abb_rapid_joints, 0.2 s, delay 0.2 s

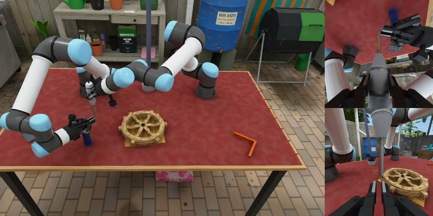R joints -15 42 80 38 65 2, 515 -299 151, -77 63 -10, 63 77 0, 10. L joints 34 36 60 100 40 -86, 496 -266 314, -41 -66 -64, 85 -53 0, 37. Camera 1388 25 1001, -76 5 -65, 3 100 4
T_ROB_R: MoveAbsJ [-14.9,41.9,79.7,38.0,65.2,2.4], vmax, fine, tool0;
T_ROB_R: g_MoveTo 10.0;
T_ROB_L: MoveAbsJ [34.5,36.2,60.3,99.5,39.8,-86.3], vmax, fine, tool0;
T_ROB_L: g_MoveTo 37.1;

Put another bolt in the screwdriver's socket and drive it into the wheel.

T_ROB_R: MoveAbsJ [-18.9,39.6,80.5,42.6,68.4,-9.4], vmax, fine, tool0;
T_ROB_L: MoveAbsJ [30.3,30.2,71.4,98.3,39.7,-94.3], vmax, fine, tool0;
T_ROB_L: g_MoveTo 27.2;
